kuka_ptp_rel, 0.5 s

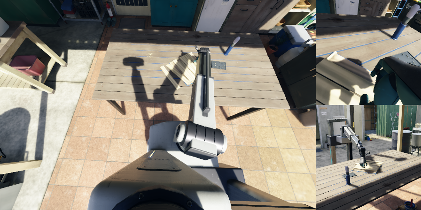R joints 14 75 246 -10 -46 55, 832 -198 41, 16 32 -94, 53 -83 -19, 24, tips 16 18 106, 16 78 105, 6 36 86, -8 32 78, -18 32 70. Torso joints 690. Base. Camera 10 172 884, 36 1 -93, 3 -100 0

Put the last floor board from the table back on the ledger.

PTP_REL {A1 -0.73, A2 0.14, A3 -8.9, A4 -0.46, A5 -0.26, A6 0.94}
GRIP(24.3)
